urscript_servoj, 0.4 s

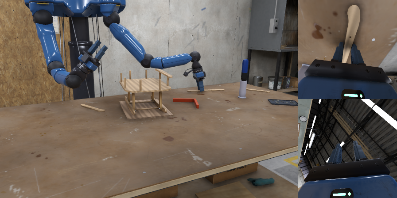R joints -19 31 63 141 -75 -53, 586 107 331, 0 65 76, -65 -59 49, 38. L joints 65 36 67 -4 -89 17, 323 778 16, 3 24 -97, -99 12 0, 27. Torso joints 568. Base. Camera 1872 25 406, -94 23 -26, 24 97 0
servoj([-0.3387, 0.5394, 1.0911, 2.4590, -1.3110, -0.9262]) # right
rq_move(151) # right
servoj([1.1417, 0.6283, 1.1626, -0.0647, -1.5462, 0.3005]) # left
rq_move(182) # left
set_torso([0.568])
set_base([0.000, 0.000, 0.0000])

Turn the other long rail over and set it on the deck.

servoj([-0.3314, 0.5539, 1.0862, 2.4385, -1.3201, -0.8995]) # right
servoj([1.1415, 0.6302, 1.1720, -0.0648, -1.5574, 0.2999]) # left
rq_move(254) # left
set_base([0.000, 0.000, 0.0005])
